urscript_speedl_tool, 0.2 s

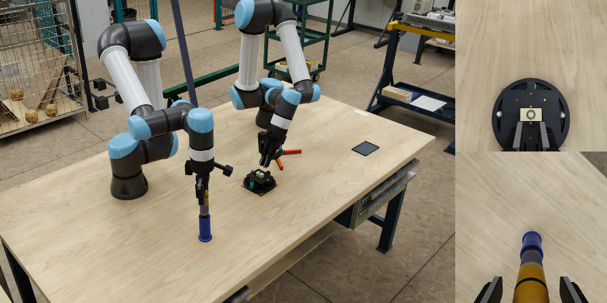R -78 878 1174, 0 100 1, -12 1 -99, 59. L 151 957 1501, -35 89 -30, -67 -1 74, 14. Camera 1067, 0 52 85, 100 0 0

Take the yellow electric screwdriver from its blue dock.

speedl(in_tool([0.000, 0.001, 0.056, 0.00, 0.00, 0.00]), a=5) # right
rq_move(80) # right
speedl(in_tool([0.000, 0.000, 0.000, 0.00, 0.00, 0.00]), a=5) # left
rq_move(213) # left
